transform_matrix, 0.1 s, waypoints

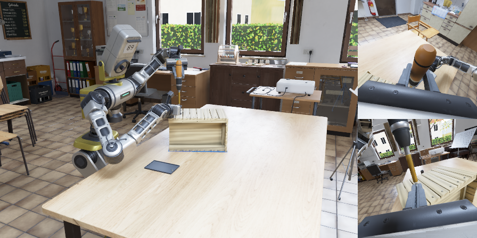R 398 38 253, 16 98 -12, 99 -16 0, 2. L 403 42 420, 37 -78 -51, -90 -43 0, 30. Base. Camera 846 -1460 662, -27 92 -29, 96 28 0
right matrix: 0.023 0.987 0.159 0.398 0.115 -0.160 0.980 0.038 0.993 -0.005 -0.118 0.253; gripper: 0.002
left matrix: 0.219 -0.903 0.371 0.403 -0.461 -0.430 -0.776 0.042 0.860 -0.001 -0.510 0.420; gripper: 0.030
base: 0.000 0.000 0.000

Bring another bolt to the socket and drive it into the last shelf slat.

right matrix: 0.023 0.987 0.159 0.397 0.115 -0.160 0.980 0.038 0.993 -0.004 -0.118 0.253; gripper: 0.000
left matrix: 0.220 -0.901 0.374 0.403 -0.460 -0.434 -0.775 0.042 0.861 -0.002 -0.509 0.416; gripper: 0.000
